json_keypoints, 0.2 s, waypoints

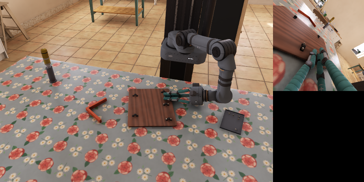R 467 15 28, 1 -97 -22, -3 -22 97, 14. Base. Camera 1396 147 766, -76 -25 -60, -31 95 -1
{"arm": {"points": [465.1, 131.9, 54.5, 467.3, 18.9, 10.8, 466.2, 11.1, 44.4]}, "base": [0.0, 0.0, 0.000]}

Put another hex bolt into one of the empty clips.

{"arm": {"points": [464.5, 132.7, 57.6, 466.8, 19.7, 13.7, 465.6, 11.9, 47.5]}, "base": [0.0, -0.1, 0.000]}
